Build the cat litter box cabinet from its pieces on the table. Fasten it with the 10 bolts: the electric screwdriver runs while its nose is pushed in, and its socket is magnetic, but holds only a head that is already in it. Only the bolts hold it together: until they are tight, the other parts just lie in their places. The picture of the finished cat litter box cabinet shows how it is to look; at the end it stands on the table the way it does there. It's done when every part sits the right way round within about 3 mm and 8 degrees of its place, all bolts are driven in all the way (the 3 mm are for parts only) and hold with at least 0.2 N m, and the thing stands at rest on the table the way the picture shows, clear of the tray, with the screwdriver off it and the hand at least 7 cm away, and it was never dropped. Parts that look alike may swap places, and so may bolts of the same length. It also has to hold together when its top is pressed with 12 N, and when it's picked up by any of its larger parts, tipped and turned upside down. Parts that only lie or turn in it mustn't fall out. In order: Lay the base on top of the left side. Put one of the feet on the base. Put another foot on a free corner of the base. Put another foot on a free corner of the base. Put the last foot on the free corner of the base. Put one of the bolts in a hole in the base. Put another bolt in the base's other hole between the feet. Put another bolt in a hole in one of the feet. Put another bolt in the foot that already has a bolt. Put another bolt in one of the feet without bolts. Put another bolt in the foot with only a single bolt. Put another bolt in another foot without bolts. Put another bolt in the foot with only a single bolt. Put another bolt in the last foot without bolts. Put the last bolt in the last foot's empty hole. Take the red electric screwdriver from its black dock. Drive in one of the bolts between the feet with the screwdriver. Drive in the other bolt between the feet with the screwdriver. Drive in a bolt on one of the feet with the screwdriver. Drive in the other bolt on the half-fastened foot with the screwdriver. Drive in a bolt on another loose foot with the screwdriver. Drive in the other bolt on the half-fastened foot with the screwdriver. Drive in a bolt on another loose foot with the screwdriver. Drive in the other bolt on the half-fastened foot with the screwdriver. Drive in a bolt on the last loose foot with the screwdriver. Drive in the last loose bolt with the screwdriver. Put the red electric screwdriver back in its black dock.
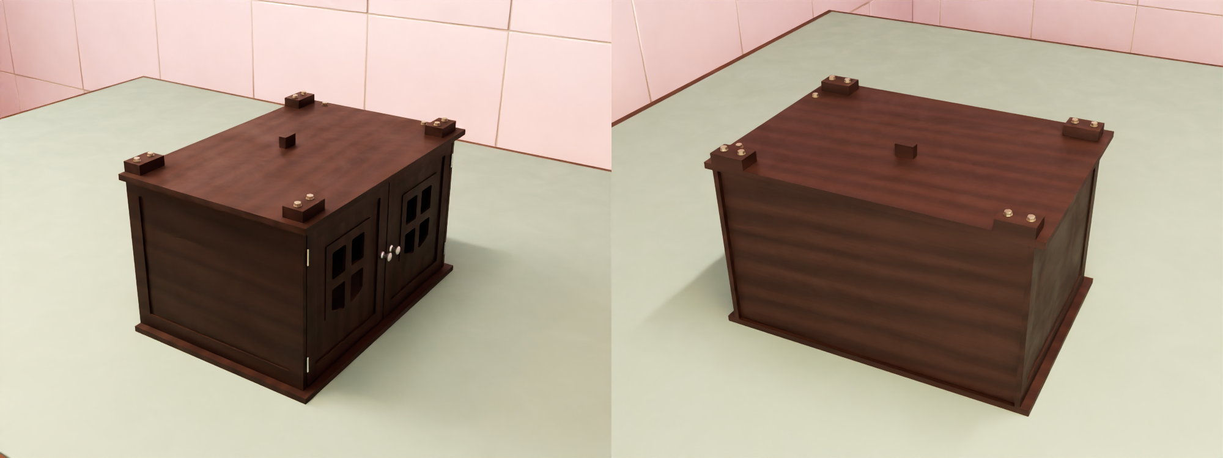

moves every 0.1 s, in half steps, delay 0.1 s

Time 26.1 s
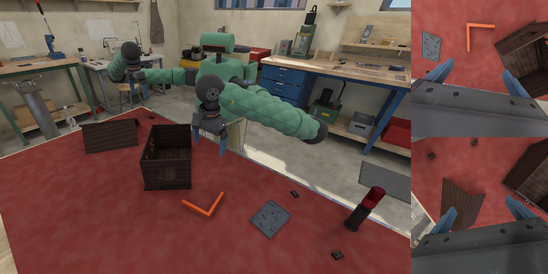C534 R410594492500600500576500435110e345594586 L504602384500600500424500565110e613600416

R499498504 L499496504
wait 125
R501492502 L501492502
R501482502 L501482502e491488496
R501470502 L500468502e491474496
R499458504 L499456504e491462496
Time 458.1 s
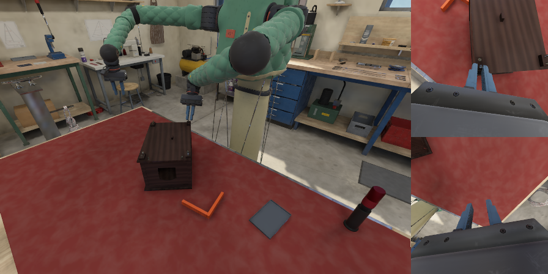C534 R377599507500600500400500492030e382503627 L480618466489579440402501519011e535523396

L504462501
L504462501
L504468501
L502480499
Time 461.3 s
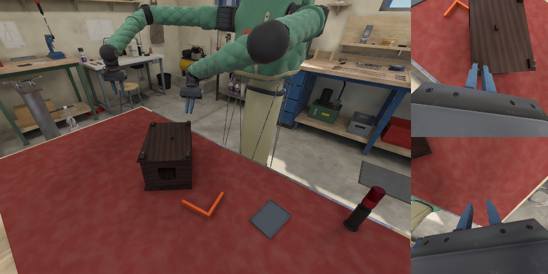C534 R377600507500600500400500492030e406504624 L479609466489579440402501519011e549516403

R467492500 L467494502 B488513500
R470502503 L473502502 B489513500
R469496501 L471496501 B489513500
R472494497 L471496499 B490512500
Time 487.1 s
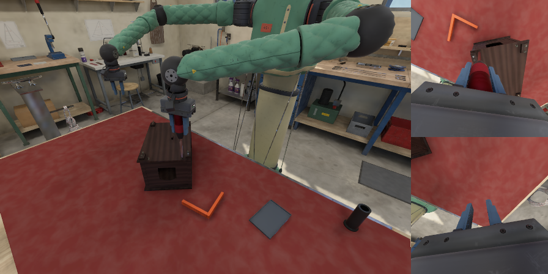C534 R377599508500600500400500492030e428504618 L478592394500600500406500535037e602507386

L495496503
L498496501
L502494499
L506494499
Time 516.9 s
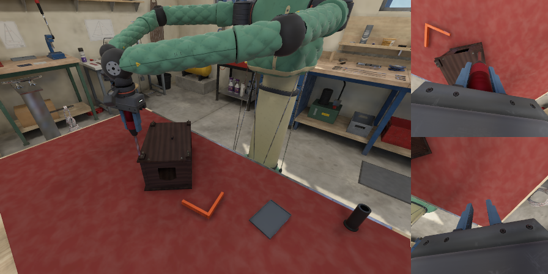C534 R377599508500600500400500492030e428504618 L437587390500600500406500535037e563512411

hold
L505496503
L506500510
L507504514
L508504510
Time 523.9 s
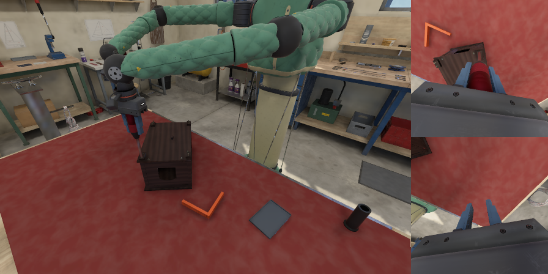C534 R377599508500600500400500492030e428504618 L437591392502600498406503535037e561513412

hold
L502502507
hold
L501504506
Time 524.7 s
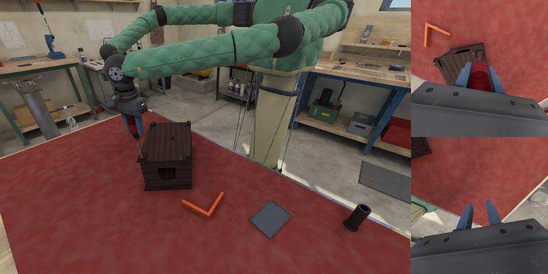C534 R377599508500600500400500492030e428504618 L438591392502600498406503535037e562513412

hold
hold
hold
hold
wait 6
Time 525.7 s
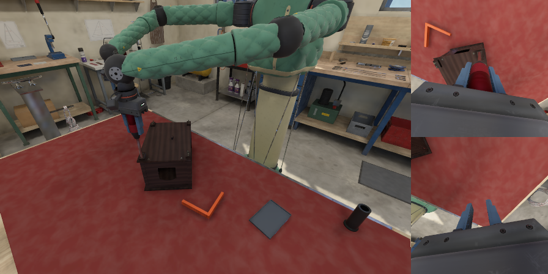C534 R377599508500600500400500492030e428504618 L438591392502600498406503535037e562513412

L500504508
hold
L500502508
hold
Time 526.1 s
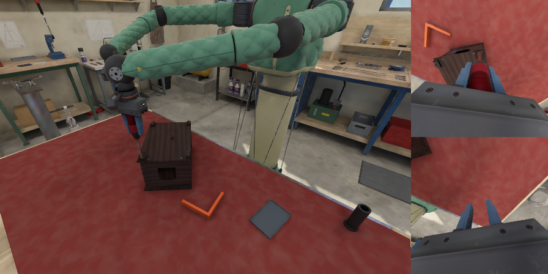C534 R377599508500600500400500492030e428504618 L438591392502600498406503535037e562513412

hold
hold
hold
hold
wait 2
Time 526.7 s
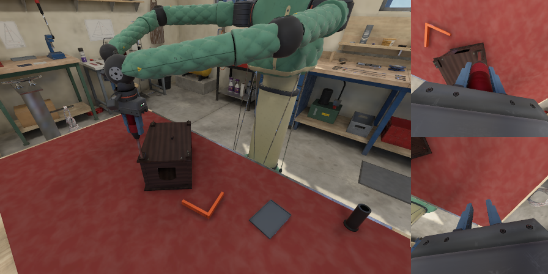C534 R377599508500600500400500492030e428504618 L438591392502600498406503535037e562513412

hold
hold
L501504506
hold
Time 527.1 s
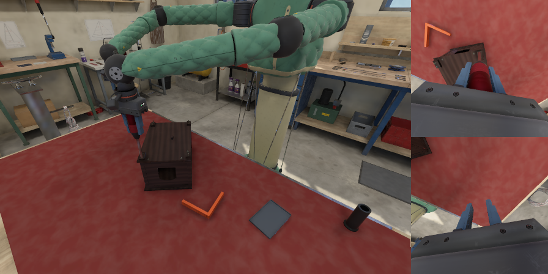C534 R377599508500600500400500492030e428504618 L438591392502600498406503535037e562513412

L500502508
hold
hold
hold
hold
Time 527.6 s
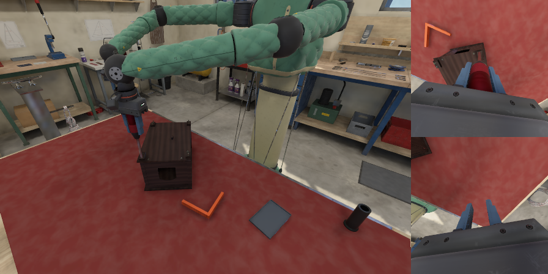C534 R377599508500600500400500492030e428504618 L438591392502600498406503535037e562513412

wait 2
L501504506
hold
L500502508
L500502508
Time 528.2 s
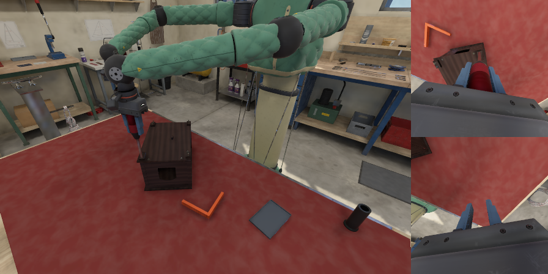C534 R377599508500600500400500492030e428504618 L438591392502600498406503535037e562514412

hold
hold
hold
hold
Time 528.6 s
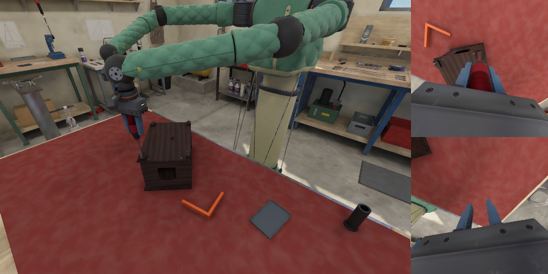C534 R377599508500600500400500492030e428504618 L438591392502600498406503535037e562513412

hold
hold
hold
hold
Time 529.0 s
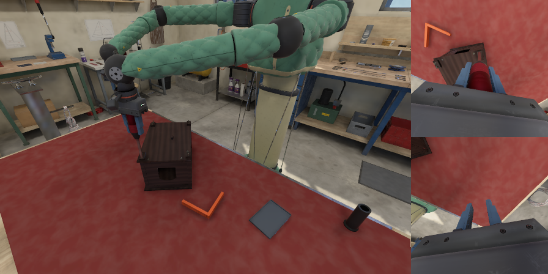C534 R377599508500600500400500492030e428504618 L438591392502600498406503535037e562513412

hold
hold
hold
hold
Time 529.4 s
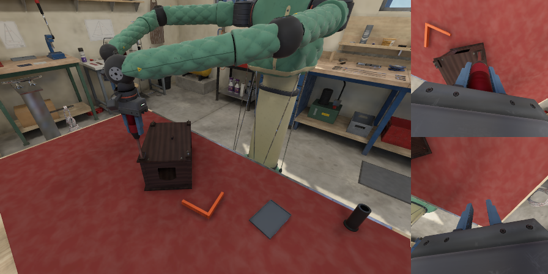C534 R377599508500600500400500492030e428504618 L438591392502600498406503535037e562513412

hold
hold
hold
hold
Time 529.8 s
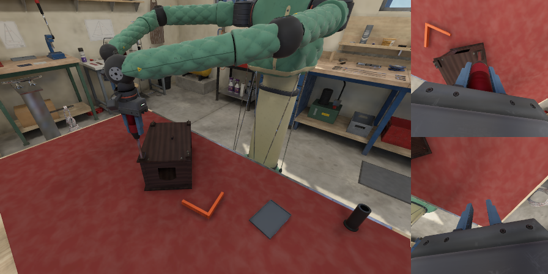C534 R377599508500600500400500492030e428504618 L438591392502600498406503535037e562513412

hold
hold
hold
hold
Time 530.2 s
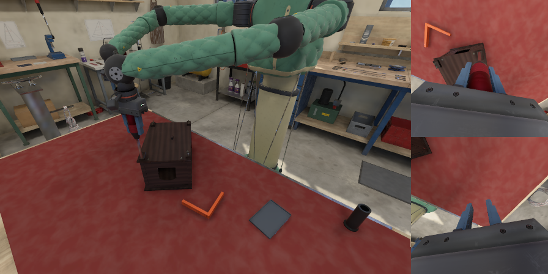C534 R377599508500600500400500492030e428504618 L437591392502600498406503535037e562513412

L500504508
hold
L500502508
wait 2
L500504508
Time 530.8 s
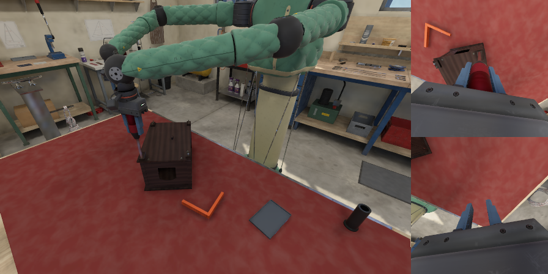C534 R377599508500600500400500492030e428504618 L437591392502600498406503535037e562513412

hold
hold
hold
hold
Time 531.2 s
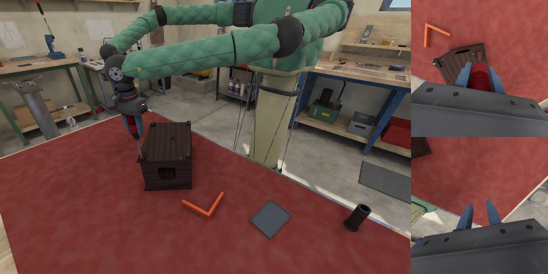C534 R377599508500600500400500492030e428504618 L437591392502600497406503535037e562514412

hold
hold
hold
hold
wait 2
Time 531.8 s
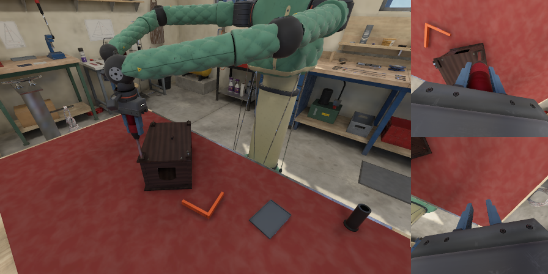C534 R377599508500600500400500492030e428504618 L437591392502600497406503535037e562514412

hold
hold
hold
hold
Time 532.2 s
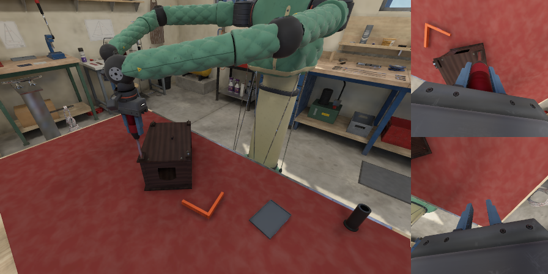C534 R377599508500600500400500492030e428504618 L437591392502600497406503535037e562514412

hold
hold
hold
hold
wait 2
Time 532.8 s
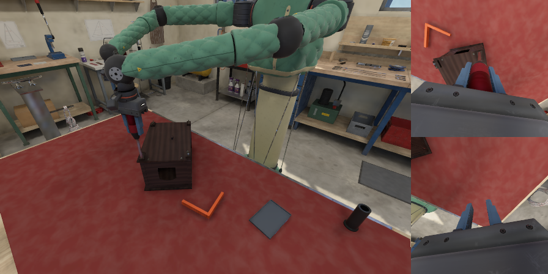C534 R377599508500600500400500492030e428504618 L437591392502600497406503535037e562514412

hold
hold
hold
hold
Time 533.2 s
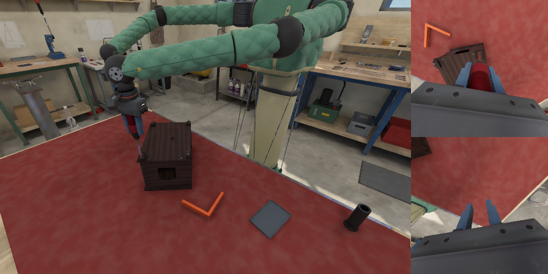C534 R377599508500600500400500492030e428504618 L437591392502600497406503535037e562514412

hold
hold
hold
hold
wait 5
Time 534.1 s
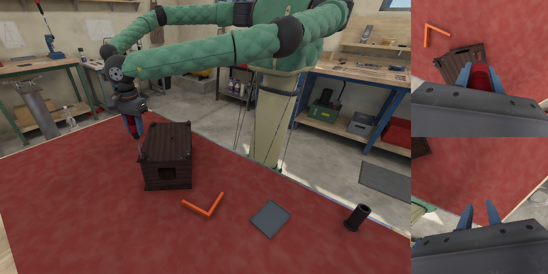C534 R377599508500600500400500492030e428504618 L437591392502600497406503535037e562514412

hold
hold
hold
hold
hold
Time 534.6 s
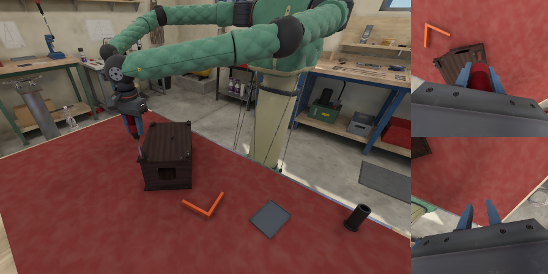C534 R377599508500600500400500492030e428504618 L437591392502600497406503535037e562514412

hold
hold
hold
hold
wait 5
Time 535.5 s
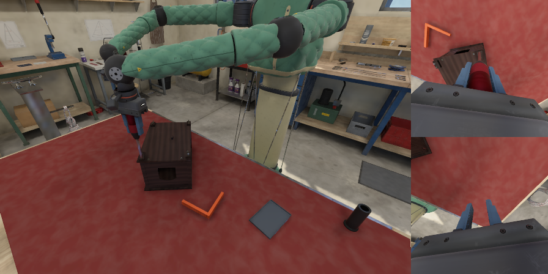C534 R377599508500600500400500492030e428504618 L437591392502600497406503535037e562514412

hold
hold
hold
hold
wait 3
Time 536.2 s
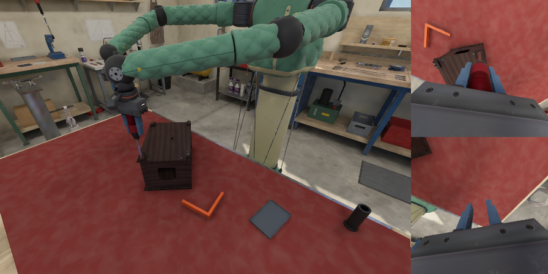C534 R377599508500600500400500492030e428504618 L437591392502600497406503535037e562514412

hold
hold
hold
hold
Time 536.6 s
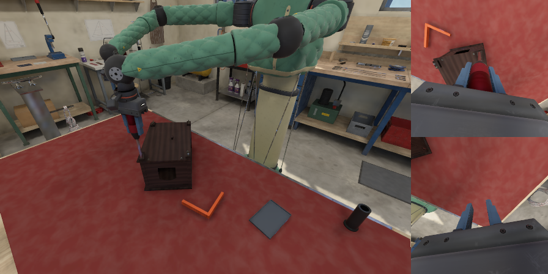C534 R377599508500600500400500492030e428504618 L437591392502600497406503535037e562514412

hold
hold
hold
L500502508
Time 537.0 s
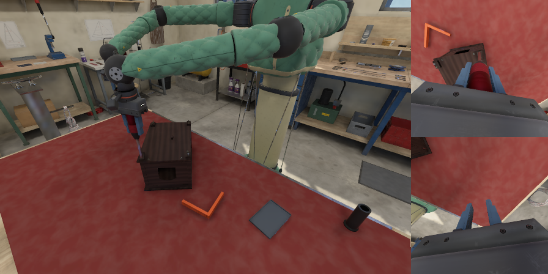C534 R377599508500600500400500492030e428504618 L437591392502600497406503535037e562514412

L498502508
hold
hold
L501502506
